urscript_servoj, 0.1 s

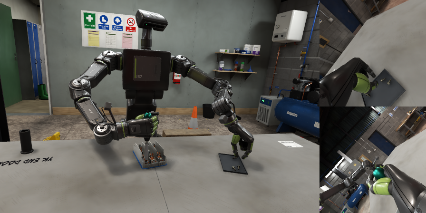R joints 64 26 -91 53 6 71 149, 498 -13 198, -67 74 9, 75 65 14, 0, tips 35 64 103, 20 38 68, 5 37 68, -9 32 63, -22 31 61. L joints 62 38 -70 74 31 -85 91, 605 334 60, 0 0 -100, -57 -82 0, 3, tips 15 -34 124, 16 -60 126, 6 -43 74, -10 -40 66, -21 -39 60. Torso joints 402. Base. Camera 1237 -176 441, -94 22 -25, 21 98 6
servoj([1.1216, 0.4519, -1.5799, 0.9285, 0.1123, 1.2395, 2.5921]) # right
rq_move(255) # right
set_thumb([0.035, 0.064, 0.103]) # right
set_index([0.020, 0.038, 0.068]) # right
set_middle([0.005, 0.037, 0.068]) # right
set_ring([-0.009, 0.032, 0.063]) # right
set_little([-0.022, 0.031, 0.061]) # right
servoj([1.0897, 0.6596, -1.2288, 1.2879, 0.5489, -1.4914, 1.5888]) # left
rq_move(248) # left
set_thumb([0.015, -0.034, 0.124]) # left
set_index([0.016, -0.060, 0.126]) # left
set_middle([0.006, -0.043, 0.074]) # left
set_ring([-0.010, -0.040, 0.066]) # left
set_little([-0.021, -0.039, 0.060]) # left
set_torso([0.402])
set_base([0.000, 0.000, 0.0000])

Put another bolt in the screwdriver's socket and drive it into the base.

servoj([1.1081, 0.4392, -1.5817, 0.9003, 0.1070, 1.2547, 2.5790]) # right
set_thumb([0.034, 0.064, 0.102]) # right
set_index([0.022, 0.046, 0.055]) # right
set_middle([0.005, 0.045, 0.056]) # right
set_ring([-0.010, 0.043, 0.054]) # right
set_little([-0.023, 0.042, 0.049]) # right
set_ring([-0.010, -0.040, 0.065]) # left
set_little([-0.021, -0.039, 0.059]) # left
set_base([0.000, 0.000, 0.0003])
